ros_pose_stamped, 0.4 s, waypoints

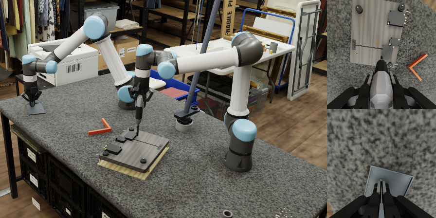R 561 -754 28, 1 2 -100, -99 11 -1, 2. L 345 -34 252, 2 0 -100, 50 -87 1, 32. Camera 1482 1122 1032, -67 -59 -44, -69 72 9
right_pose: {position: {x: 0.5606, y: -0.7545, z: 0.0282}, orientation: {x: -0.666, y: 0.746, z: 0.002, w: 0.010}}
right_gripper: {position: 0.0019}
left_pose: {position: {x: 0.3454, y: -0.0336, z: 0.2522}, orientation: {x: 0.966, y: 0.257, z: 0.011, w: 0.003}}
left_gripper: {position: 0.0324}

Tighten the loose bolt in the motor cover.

right_pose: {position: {x: 0.5606, y: -0.7533, z: 0.0328}, orientation: {x: -0.666, y: 0.746, z: 0.004, w: 0.011}}
right_gripper: {position: 0.0002}
left_pose: {position: {x: 0.3452, y: -0.0329, z: 0.2586}, orientation: {x: 0.967, y: 0.256, z: 0.012, w: 0.002}}
left_gripper: {position: 0.0224}
